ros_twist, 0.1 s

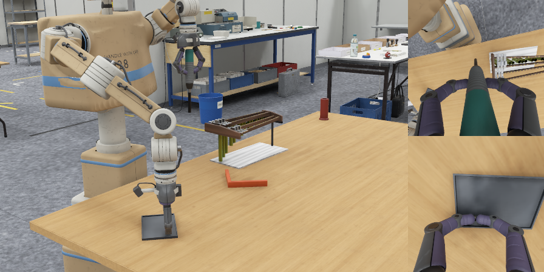R 454 -404 5, 0 0 -100, -53 85 0, 2, tips 0 -10 130, 0 8 131. L 269 121 346, 0 0 -100, 42 91 0, 24, tips 0 22 130, 0 -18 131. Base. Camera 1116 -1538 640, -42 87 -27, 90 43 -3

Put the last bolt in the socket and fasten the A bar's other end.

right_twist: {linear: {x: 0.000, y: 0.000, z: 0.000}, angular: {x: 0.00, y: 0.00, z: 0.00}}
right_gripper: {position: 0.012}
right_thumb: {thumb_x: 0.000, thumb_y: 0.000, thumb_z: 0.000}
right_index: {index_x: 0.000, index_y: 0.010, index_z: 0.000}
left_twist: {linear: {x: 0.000, y: 0.000, z: 0.000}, angular: {x: 0.00, y: 0.00, z: 0.00}}
left_gripper: {position: 0.009}
left_thumb: {thumb_x: 0.000, thumb_y: 0.000, thumb_z: 0.000}
left_index: {index_x: 0.000, index_y: 0.000, index_z: 0.000}
cmd_vel: {linear: {x: 0.000, y: 0.000}, angular: {z: 0.00}}
